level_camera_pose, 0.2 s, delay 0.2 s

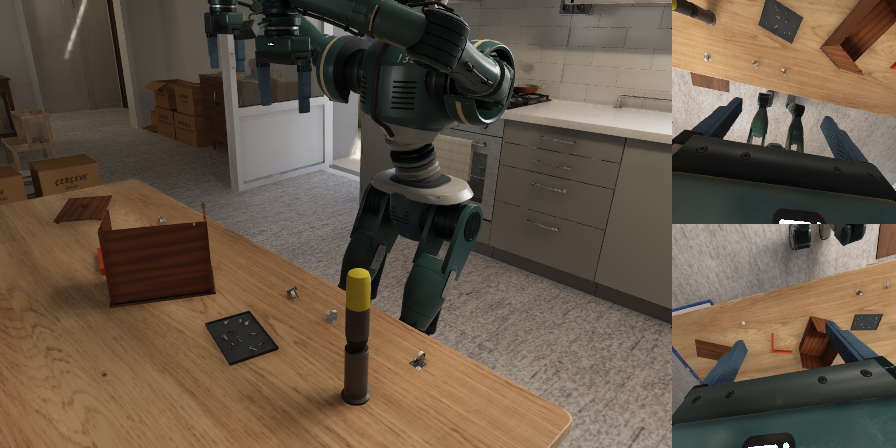R -270 105 1299, -1 100 0, 68 1 -74, 110. L -98 147 978, 1 100 0, -68 0 74, 110. Base. Camera 577, 0 38 93, 100 -1 0
R433526575499600500568501426110 L475537494501600500432500574110 B500500500

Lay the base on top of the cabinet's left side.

R432526575499600500568501426110 L475537495501600500432501574110 B527452500
